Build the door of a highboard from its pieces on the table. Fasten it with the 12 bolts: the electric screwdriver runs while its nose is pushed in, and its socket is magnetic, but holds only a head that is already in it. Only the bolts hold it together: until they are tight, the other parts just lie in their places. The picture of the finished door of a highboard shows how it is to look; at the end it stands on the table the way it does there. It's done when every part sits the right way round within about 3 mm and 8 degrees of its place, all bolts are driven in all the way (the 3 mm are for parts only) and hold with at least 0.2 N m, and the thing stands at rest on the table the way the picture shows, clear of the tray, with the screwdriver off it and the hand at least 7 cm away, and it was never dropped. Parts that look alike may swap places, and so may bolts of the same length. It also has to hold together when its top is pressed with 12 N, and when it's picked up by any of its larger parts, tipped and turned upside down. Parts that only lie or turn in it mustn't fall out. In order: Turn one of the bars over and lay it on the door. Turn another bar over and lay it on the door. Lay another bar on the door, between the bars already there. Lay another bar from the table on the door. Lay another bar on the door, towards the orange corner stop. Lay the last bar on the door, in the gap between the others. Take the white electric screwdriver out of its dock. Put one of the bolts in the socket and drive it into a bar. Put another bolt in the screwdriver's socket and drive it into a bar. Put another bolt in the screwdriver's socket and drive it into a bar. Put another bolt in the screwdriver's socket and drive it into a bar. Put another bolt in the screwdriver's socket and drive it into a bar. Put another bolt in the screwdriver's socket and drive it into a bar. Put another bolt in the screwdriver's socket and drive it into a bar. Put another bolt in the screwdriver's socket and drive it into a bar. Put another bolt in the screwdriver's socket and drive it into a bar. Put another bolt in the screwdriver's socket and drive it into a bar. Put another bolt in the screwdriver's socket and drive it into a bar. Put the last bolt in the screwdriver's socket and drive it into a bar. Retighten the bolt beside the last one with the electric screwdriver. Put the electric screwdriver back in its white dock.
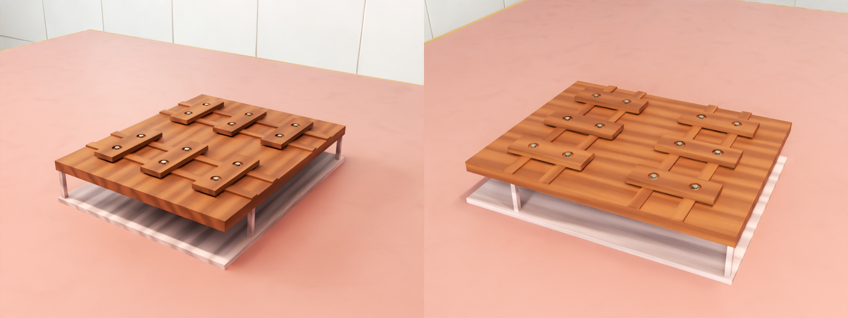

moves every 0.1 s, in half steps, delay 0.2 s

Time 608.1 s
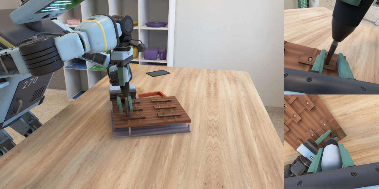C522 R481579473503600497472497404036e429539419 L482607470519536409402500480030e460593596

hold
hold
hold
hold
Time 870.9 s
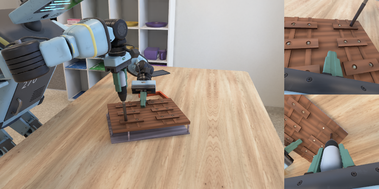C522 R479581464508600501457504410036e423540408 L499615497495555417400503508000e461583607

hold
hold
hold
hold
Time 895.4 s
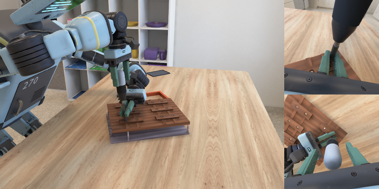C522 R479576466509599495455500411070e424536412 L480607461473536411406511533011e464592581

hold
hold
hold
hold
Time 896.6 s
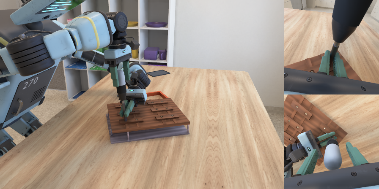C522 R479576466509599495455500411070e424536412 L480607461469537412408511537010e464592579

hold
L500498500500500500500
hold
hold
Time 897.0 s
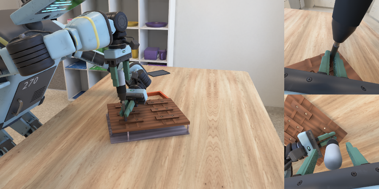C522 R479576466509599495455500411070e424536412 L480607461468537413408511538010e464591579

hold
hold
hold
L500500500500502500500
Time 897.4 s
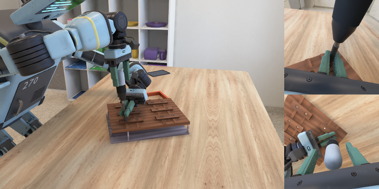C522 R479576466509599495455500411070e424536412 L479607461468537413408511538010e464591579

L500500500500506500500
L500500500500506500500
L500500500500506500500
L500500500500506500500
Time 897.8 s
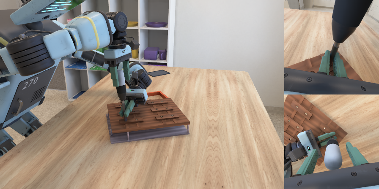C522 R479576466509599495455500411070e424536412 L479607461466537414409511540010e464591578

hold
hold
hold
hold
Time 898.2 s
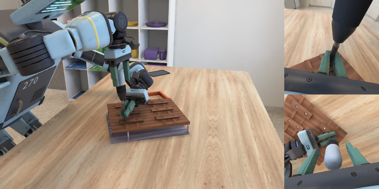C522 R479576466509599495455500411070e424536412 L479607461463537415411511543010e464591577

hold
hold
hold
hold
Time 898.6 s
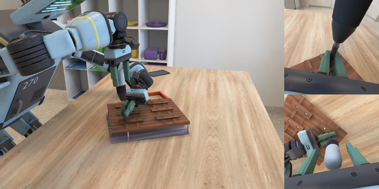C522 R479576466509599495455500411070e424536412 L479607461463537415411511543010e464591577

hold
L500500500500504500500
L500500500502508500500
L498500500502510500500
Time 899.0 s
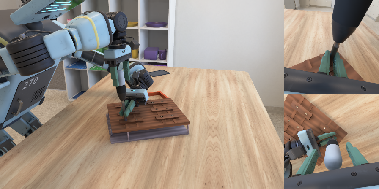C522 R479576466509599495455500411070e424536412 L479607461463537415411511544010e464591576

L500500500502508502500
L500500500
L500500500500500502500
hold
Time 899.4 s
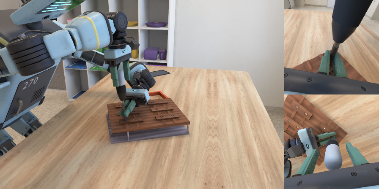C522 R479576466509599495455500411070e424536412 L479607461458538418414512549010e464590574

hold
hold
hold
hold
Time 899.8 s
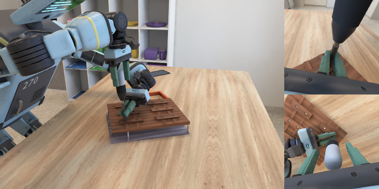C522 R479576466509599495455500411070e424536412 L479607461458538418414512549010e464591574

hold
L500500500500498502500
L500500500500496502500e503494508
L500500500500494502500
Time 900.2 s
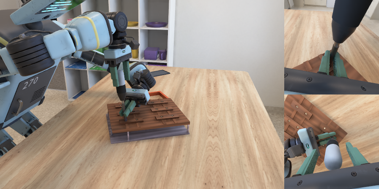C522 R479576466509599495455500411070e424536412 L479607461458538417414512549010e464591574

L502500500500492502500
hold
hold
hold
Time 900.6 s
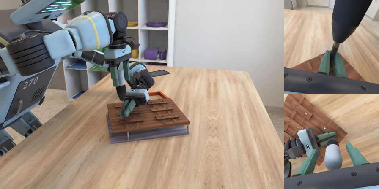C522 R479576466509599495455500411070e424536412 L479607461462537415412512545010e464590576

hold
hold
hold
hold
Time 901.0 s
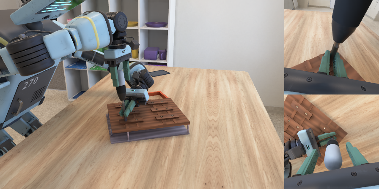C522 R479576466509599495455500411070e424536412 L479607461462537415411512545010e464590576

hold
hold
L500500500502498502500
L500500500500496502500
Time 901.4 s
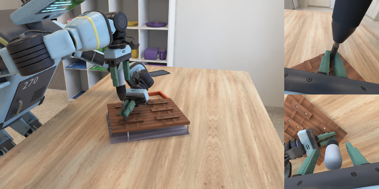C522 R479576466509599495455500411070e424536412 L479607461462537415411512545010e464590576

L502500500500494502500
L502500500500492502500
L502500500500492502500
hold
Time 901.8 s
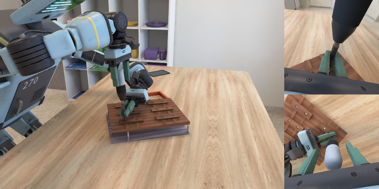C522 R479576466509599495455500411070e424536412 L479607461465537414410512542010e464591578

hold
hold
hold
hold
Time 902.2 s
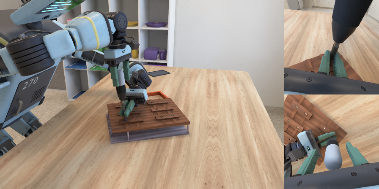C522 R479576466509599495455500411070e424536412 L479607461467537413409512540010e464591579

hold
hold
hold
hold
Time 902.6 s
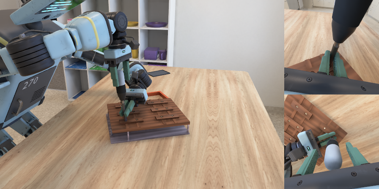C522 R479576466509599495455500411070e424536412 L479607461467537413409512540010e464591579

L502502500500498502500
L502500500500494502500
L502502500500494502500
L502502500500494502500
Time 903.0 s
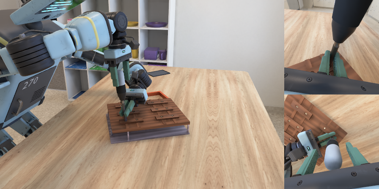C522 R479576466509599495455500411070e424536412 L479607461468537413409512539010e464591579

hold
hold
L502500500502498502500
hold
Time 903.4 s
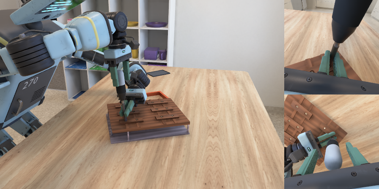C522 R479576466509599495455500411070e424536412 L480607461471536411407512536010e464591580

hold
hold
hold
hold
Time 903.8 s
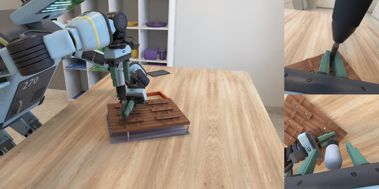C522 R479576466509599495455500411070e424536412 L480607461472536411407512535010e464591581

hold
L502500500500498502500
L502500498500496502500
L502500498500494502500
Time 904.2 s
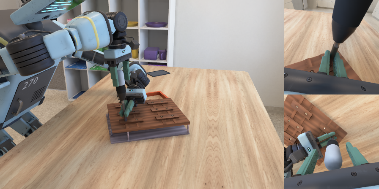C522 R479576466509599495455500411070e424536412 L480607461472537411407512535010e464591581

L502500498500492502500
hold
L502500500500498502500
hold
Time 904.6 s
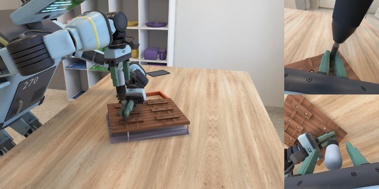C522 R479576466509599495455500411070e424536412 L480607461475536410405511531011e464590582

hold
hold
hold
hold
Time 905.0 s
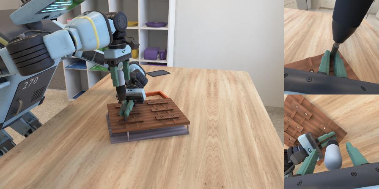C522 R479576466509599495455500411070e424536412 L480607461476536410405511530011e464590582

hold
hold
L502500500500498502500
L502500498500494502500
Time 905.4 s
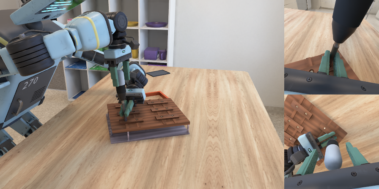C522 R479576466509599495455500411070e424536412 L480607461476536410405511530011e464591582

L502500498498492502500
L502500500498490502500
L502500500498492502500
hold
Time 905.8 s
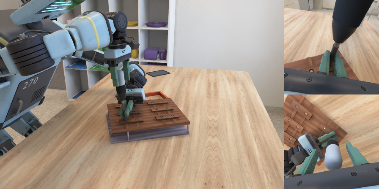C522 R479576466509599495455500411070e424536412 L480607461479535409404511526011e464590584

hold
hold
hold
hold
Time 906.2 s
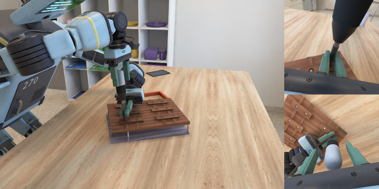C522 R479576466509599495455500411070e424536412 L480607461482535408403511524011e464590584

hold
hold
hold
L502500500500498500500
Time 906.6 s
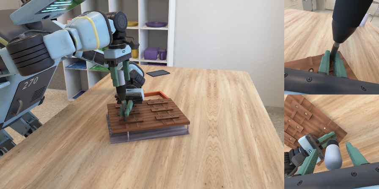C522 R479576466509599495455500411070e424536412 L480607461482535408403511524011e464590584

L502500498500494502500
L502500498500492502500
L502500500500490502500
L502500500500492502500
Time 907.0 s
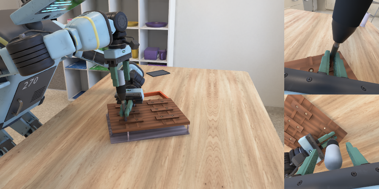C522 R479576466509599495455500411070e424536412 L480607461484534408403511521011e464590585

hold
hold
L502500500500498502500
hold
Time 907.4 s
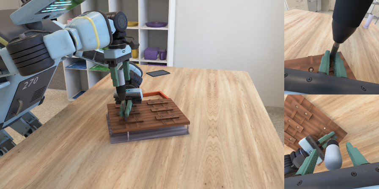C522 R479576466509599495455500411070e424536412 L480607461487534407402511517011e464589586

hold
hold
hold
hold
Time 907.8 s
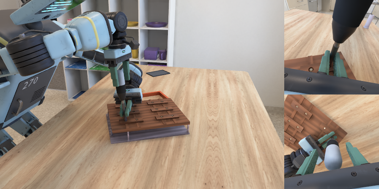C522 R479576466509599495455500411070e424536412 L480607461488534407402511517011e464589586

hold
hold
hold
hold
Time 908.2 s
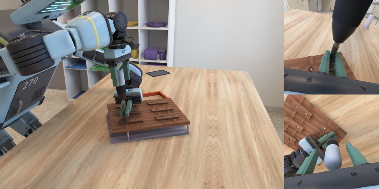C522 R479576466509599495455500411070e424536412 L480607461488534407402511517011e464589586

hold
hold
hold
hold
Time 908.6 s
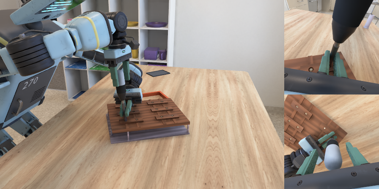C522 R479576466509599495455500411070e424536412 L480607461488534407402511517011e464589586

hold
hold
hold
hold
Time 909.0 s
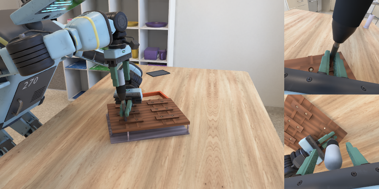C522 R479576466509599495455500411070e424536412 L480607461488534407402511517011e464589586

hold
hold
hold
hold
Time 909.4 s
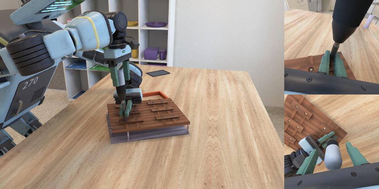C522 R479576466509599495455500411070e424536412 L480607461488534407402511517011e464589586

hold
hold
hold
hold
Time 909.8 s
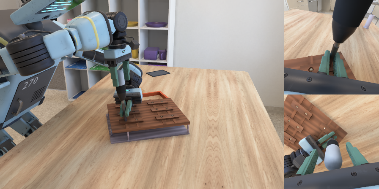C522 R479576466509599495455500411070e424536412 L480607461488534407402511517011e464589586

hold
hold
hold
hold
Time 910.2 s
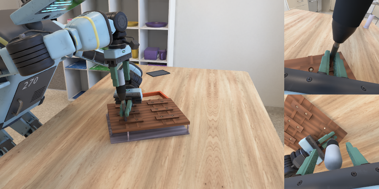C522 R479576466509599495455500411070e424536412 L480607461488534407402511517011e464589586

L502500500500500500515
L502500500500500500513
hold
hold
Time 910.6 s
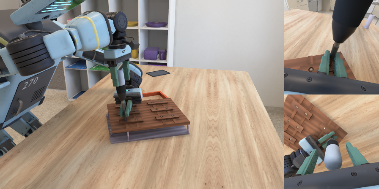C522 R479576466509599495455500411070e424536412 L481607461488534407402511516024e464589586

hold
L501500508
L504500518
L509498527
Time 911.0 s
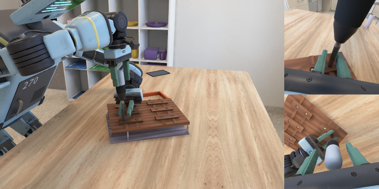C522 R479576466509599495455500411070e424536412 L480607461488534407402511517024e464589587

L509498531
L507498531
L507498529
L507496525
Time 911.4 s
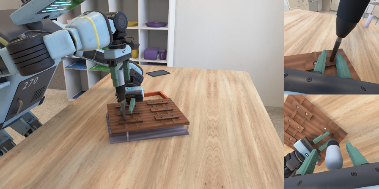C522 R479576466509599495455500411070e424536412 L482607467488534407402511516024e463589592

L506498521
L503500512
hold
hold
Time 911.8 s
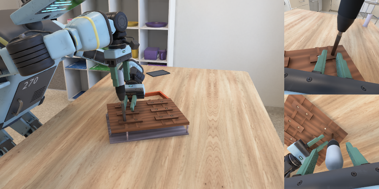C522 R479576466509599495455500411070e424536412 L483606472488534407402511516024e462589596

hold
hold
hold
hold
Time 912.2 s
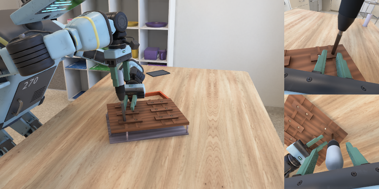C522 R479576466509599495455500411070e424536412 L483606473488534407402511517024e462589596

hold
hold
hold
hold
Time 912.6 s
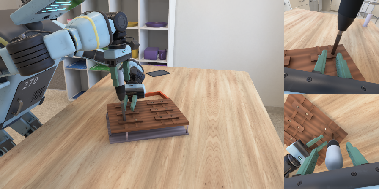C522 R479576466509599495455500411070e424536412 L483606473488534407402511517024e462589596

hold
hold
hold
hold
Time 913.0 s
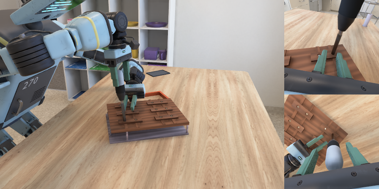C522 R479576466509599495455500411070e424536412 L483606473488534407402511517024e462589596

hold
hold
hold
hold
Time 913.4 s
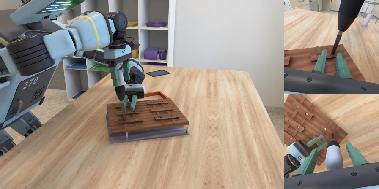C522 R479576466509599495455500411070e424536412 L483606472488534407402511517024e462589596

hold
hold
hold
hold
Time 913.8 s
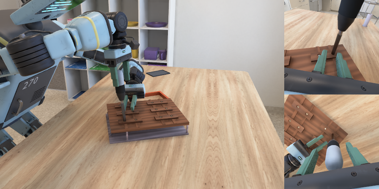C522 R479576466509599495455500411070e424536412 L483606473488534407402511517024e462589596

hold
hold
hold
hold
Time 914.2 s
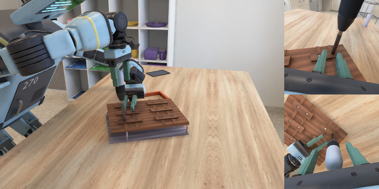C522 R479576466509599495455500411070e424536412 L483606473488534407402511517024e462589596

hold
hold
hold
hold
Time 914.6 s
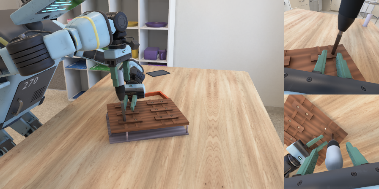C522 R479576466509599495455500411070e424536412 L483606473488534407402511517024e462589596

hold
hold
hold
hold
